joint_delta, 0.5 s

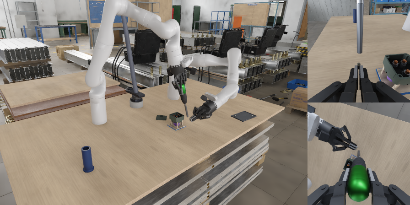R joints 35 22 18 87 -24 64 9, 496 -60 282, 7 29 -95, 35 -90 -25, 32. L joints -30 80 -58 92 -13 40 113, 515 35 91, -16 -91 -38, -99 17 0, 2. Camera 1218 -855 645, -71 59 -38, 64 77 1

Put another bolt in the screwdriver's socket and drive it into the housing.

R509513496484500498485491 L499500500500500500500498
